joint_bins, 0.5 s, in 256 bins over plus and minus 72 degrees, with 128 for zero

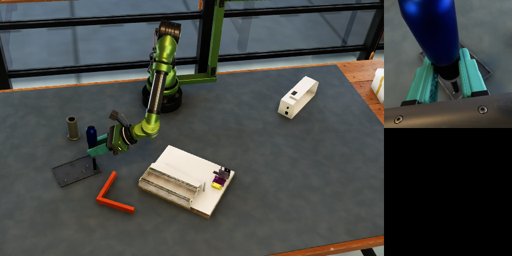R joints 6 36 -14 109 -89 68 -61, 351 -304 114, -17 -86 -48, -98 20 0, 30. Camera 1477 -307 1243, -70 21 -68, 23 97 7

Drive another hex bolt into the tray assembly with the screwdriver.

127 115 123 155 88 101 157 53
